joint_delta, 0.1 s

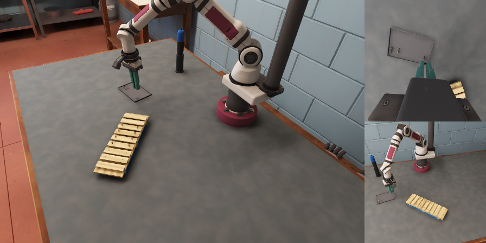R joints 40 45 88 -22 59 108, 328 -307 72, -9 -4 -100, -34 94 0, 6. Camera 667 580 685, -42 -63 -66, -85 53 4

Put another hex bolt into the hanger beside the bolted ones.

R444473538410550354494
